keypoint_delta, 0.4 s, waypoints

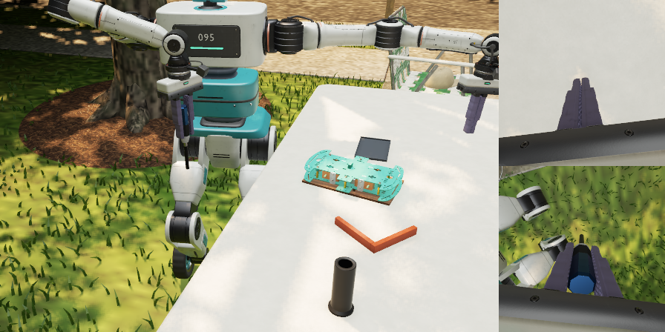R -195 561 1270, 2 100 -1, -66 0 -75, 28. L 678 604 1368, -9 99 -5, -99 -9 -8, 2. Base. Camera 658, -1 47 88, 100 1 0

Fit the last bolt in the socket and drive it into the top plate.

R500499500494500493507500508 L435487507449481479437486465 B500500500
